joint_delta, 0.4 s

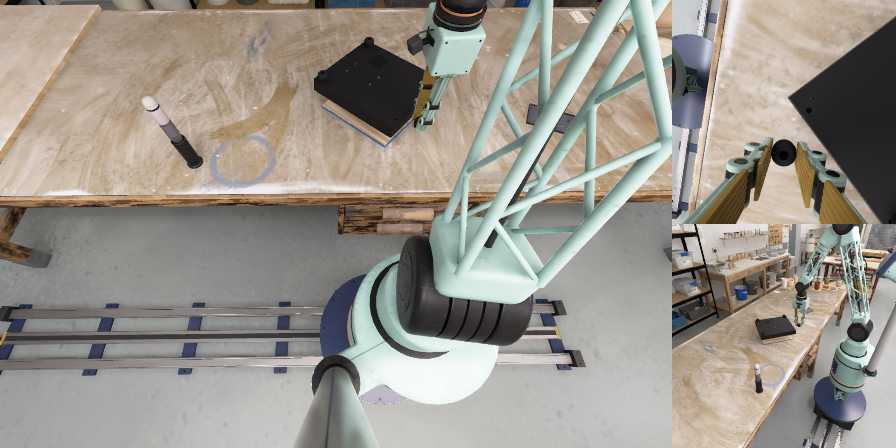R joints 33 18 137 -3 25 -98, 437 -272 130, 0 -2 -100, 93 -38 0, 33. Torso joints 6. Base. Head -26 65. Camera 34 184 653, 38 -19 -91, -44 -90 0

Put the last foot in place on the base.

R441492476525534221497 E500500
